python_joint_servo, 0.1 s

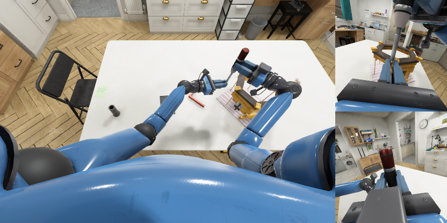R joints 40 16 104 91 -90 -60, 549 -318 374, 63 77 1, 77 -63 0, 30. L joints -35 28 63 81 -44 97, 549 -305 232, 18 -98 -9, -98 -18 0, 10. Torso joints 681. Base. Head 0 64. Camera 93 0 826, 44 0 -90, 0 -100 0
right.servo_j([0.697, 0.273, 1.816, 1.590, -1.573, -1.048])
right.gripper.move(0.030)
left.servo_j([-0.614, 0.495, 1.097, 1.417, -0.776, 1.695])
left.gripper.move(0.010)
torso.move(0.681)
base.move(0.000, 0.000, 0.000)
head.move(0.001, 1.119)

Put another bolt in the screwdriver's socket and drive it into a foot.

right.servo_j([0.700, 0.276, 1.815, 1.590, -1.571, -1.046])
right.gripper.move(0.000)
left.servo_j([-0.608, 0.481, 1.122, 1.406, -0.785, 1.710])
left.gripper.move(0.009)
head.move(0.004, 1.119)
